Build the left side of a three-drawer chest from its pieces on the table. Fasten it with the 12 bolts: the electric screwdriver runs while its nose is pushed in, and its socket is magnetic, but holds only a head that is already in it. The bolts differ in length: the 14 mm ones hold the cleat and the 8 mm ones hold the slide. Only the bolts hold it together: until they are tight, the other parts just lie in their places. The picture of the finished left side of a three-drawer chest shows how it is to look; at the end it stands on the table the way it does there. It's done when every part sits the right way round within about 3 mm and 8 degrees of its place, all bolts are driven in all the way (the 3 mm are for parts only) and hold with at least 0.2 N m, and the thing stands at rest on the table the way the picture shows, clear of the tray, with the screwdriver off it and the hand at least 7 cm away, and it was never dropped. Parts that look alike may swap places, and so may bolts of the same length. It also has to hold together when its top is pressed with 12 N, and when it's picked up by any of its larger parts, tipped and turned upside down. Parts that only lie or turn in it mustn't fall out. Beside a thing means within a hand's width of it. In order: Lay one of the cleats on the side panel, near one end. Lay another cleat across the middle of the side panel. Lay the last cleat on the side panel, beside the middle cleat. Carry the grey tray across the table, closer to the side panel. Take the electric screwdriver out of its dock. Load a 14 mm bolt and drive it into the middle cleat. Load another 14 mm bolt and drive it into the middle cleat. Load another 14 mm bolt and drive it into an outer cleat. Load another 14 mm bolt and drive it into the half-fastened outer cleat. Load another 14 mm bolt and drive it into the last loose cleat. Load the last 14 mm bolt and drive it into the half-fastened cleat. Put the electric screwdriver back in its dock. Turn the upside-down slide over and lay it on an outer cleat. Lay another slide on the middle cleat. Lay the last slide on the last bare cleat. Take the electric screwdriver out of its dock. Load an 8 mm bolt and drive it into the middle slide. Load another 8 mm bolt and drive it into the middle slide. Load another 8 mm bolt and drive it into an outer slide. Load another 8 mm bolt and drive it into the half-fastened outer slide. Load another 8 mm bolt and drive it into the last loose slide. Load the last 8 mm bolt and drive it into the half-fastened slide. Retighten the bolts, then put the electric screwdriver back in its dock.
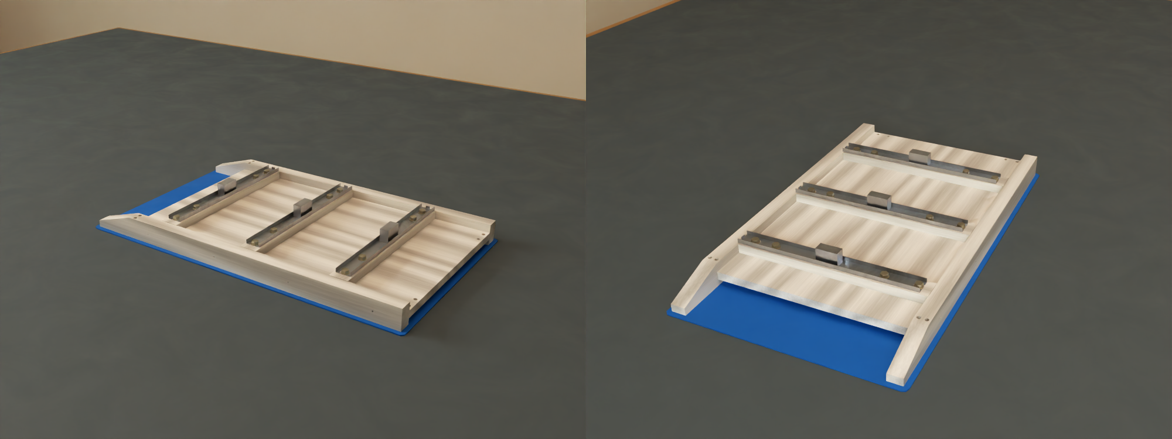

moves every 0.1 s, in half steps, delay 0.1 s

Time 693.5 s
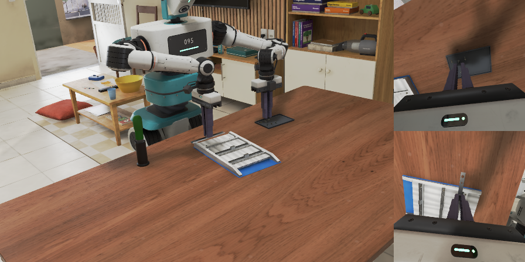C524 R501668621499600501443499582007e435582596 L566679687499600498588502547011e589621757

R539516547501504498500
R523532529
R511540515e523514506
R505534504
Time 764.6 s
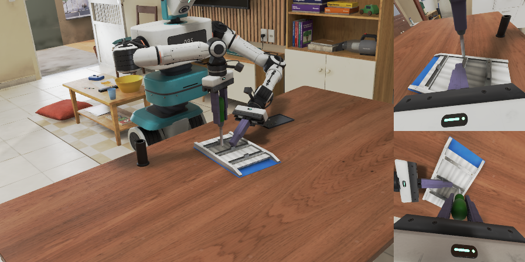C524 R514649608499600498442498419034e439584596 L522675614448547429420501559000e581634732

hold
hold
hold
hold
hold
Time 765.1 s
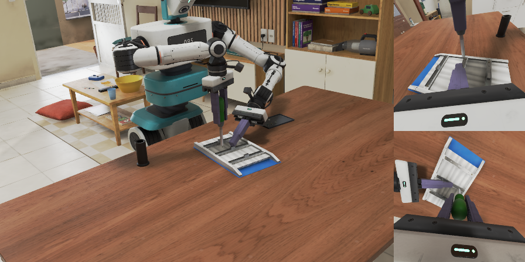C524 R514649608499600498442498419034e439584596 L522675614448547428420502559000e581634732

hold
hold
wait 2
R500502500
R502508501
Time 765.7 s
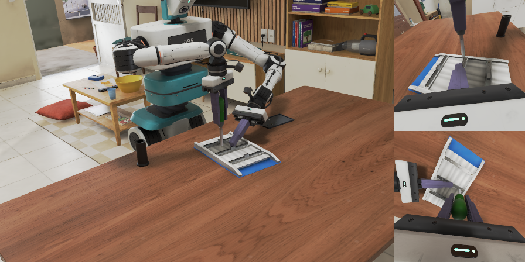C524 R514649608499600498442498419034e439584596 L522675614448547428420502559000e581634732

R502516501
R502520501
R502518501
R500512500
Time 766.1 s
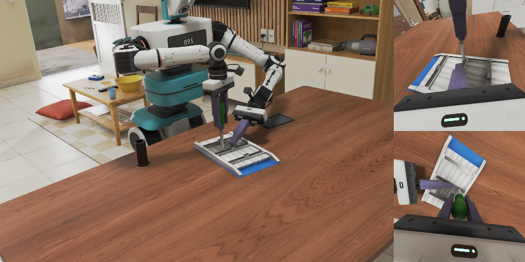C524 R515653608499600498442498419034e439586596 L522675614448547428420502559000e581634732

R500508500
R500506500
R500506500
hold
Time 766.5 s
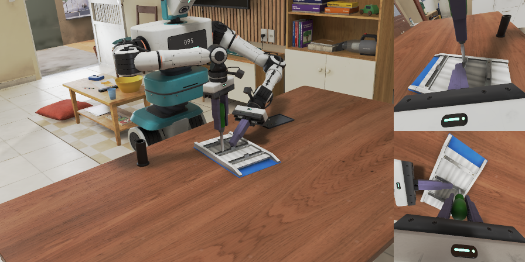C524 R515655608499600498442498419034e439587596 L522675614448547428420502559000e581634732

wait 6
R501500498
R501504498
R500510500
R500512500
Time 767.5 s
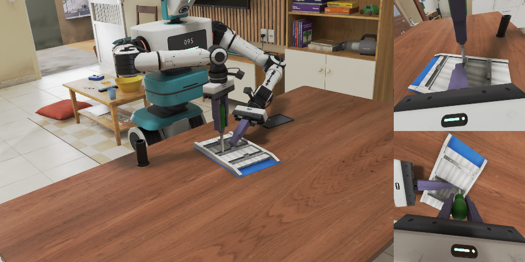C524 R515656608499600498442498419034e439587596 L522675614448547428420502559000e581634732

L502510501
R502510501
hold
R499510502
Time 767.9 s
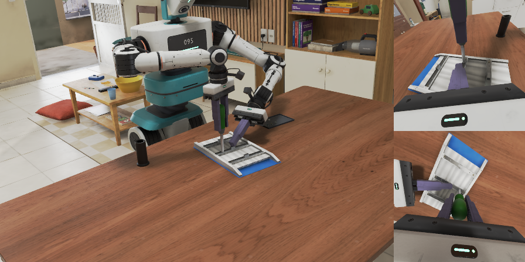C524 R515657608499600498441498419034e439587596 L522675614448547428420502559000e581635732

hold
R498510499
hold
hold
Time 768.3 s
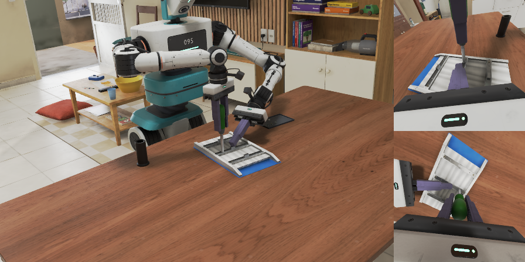C524 R515657608499600498442498419034e439588596 L522675614448547428420502559000e581635732

R501510498
hold
R501510498
R502510501
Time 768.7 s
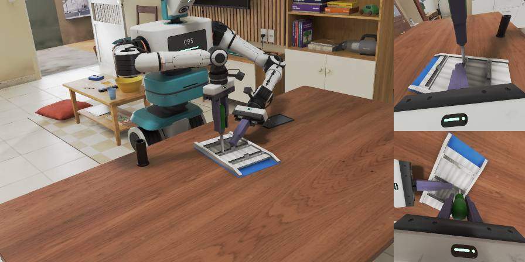C524 R515657608499600498442498419034e439588596 L522675614448547428420502559000e581635732

R502512501
hold
R500510500
hold
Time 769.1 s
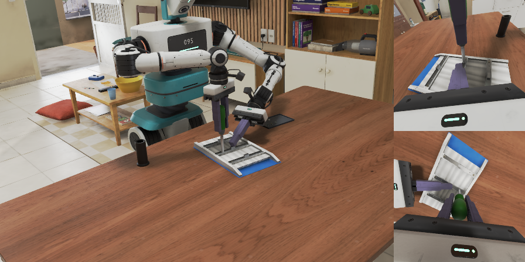C524 R515657608498600498441497419034e440588596 L522675614448547428420502559000e581635732

R500510500
hold
R500512500
hold
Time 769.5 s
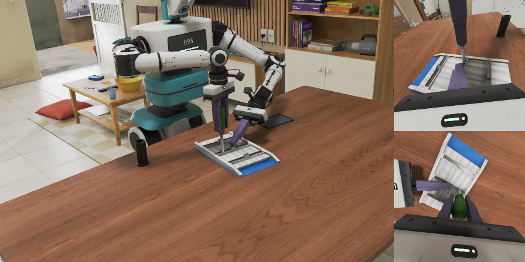C524 R515657608499600498442498419034e440588596 L522675614448547428420502559000e581635732

hold
hold
hold
hold
